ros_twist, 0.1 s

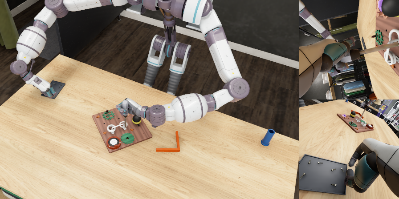R 610 -514 788, -15 6 -99, 8 100 5, 1, tips 24 42 133, 27 74 135, 9 54 93. L 663 -17 937, 60 -74 -32, 74 66 -14, 0, tips 83 -118 98, 31 -42 81, 7 -45 72. Base. Camera 1550 543 2149, -64 -26 -72, -43 90 5

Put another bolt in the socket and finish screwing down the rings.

right_twist: {linear: {x: -0.006, y: 0.002, z: -0.006}, angular: {x: 0.00, y: 0.00, z: 0.00}}
right_gripper: {position: 0.001}
right_thumb: {thumb_x: 0.000, thumb_y: 0.000, thumb_z: 0.000}
right_index: {index_x: 0.000, index_y: 0.000, index_z: 0.000}
right_middle: {middle_x: 0.000, middle_y: 0.000, middle_z: 0.000}
left_twist: {linear: {x: 0.000, y: 0.000, z: 0.000}, angular: {x: -0.04, y: 0.02, z: 0.00}}
left_gripper: {position: 0.000}
left_thumb: {thumb_x: 0.000, thumb_y: 0.000, thumb_z: 0.000}
left_index: {index_x: 0.000, index_y: 0.000, index_z: 0.000}
left_middle: {middle_x: 0.000, middle_y: 0.000, middle_z: 0.000}
cmd_vel: {linear: {x: 0.000, y: 0.000}, angular: {z: 0.00}}
